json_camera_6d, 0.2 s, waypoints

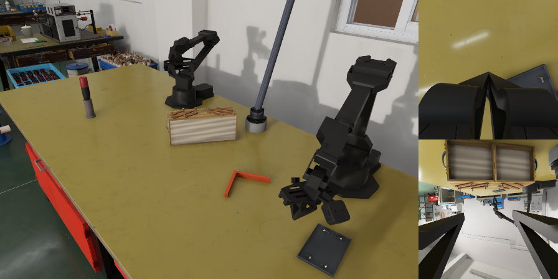R -111 -285 1367, 32 73 -60, 94 -15 32, 66. L 230 207 799, -18 81 56, 93 -5 37, 0. Camera 664, 1 -86 -50
{"right": {"position": [-0.111, -0.285, 1.367], "rotation": [-0.139, 0.667, 0.732, 0.937, -0.151, 0.316], "gripper": 0.066}, "left": {"position": [0.230, 0.207, 0.799], "rotation": [-0.330, -0.591, 0.736, 0.926, -0.051, 0.374], "gripper": 0.000}}

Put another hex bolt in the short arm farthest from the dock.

{"right": {"position": [-0.111, -0.285, 1.367], "rotation": [-0.139, 0.667, 0.732, 0.937, -0.152, 0.316], "gripper": 0.066}, "left": {"position": [0.244, 0.233, 0.775], "rotation": [-0.528, -0.505, 0.683, 0.842, -0.211, 0.496], "gripper": 0.000}}
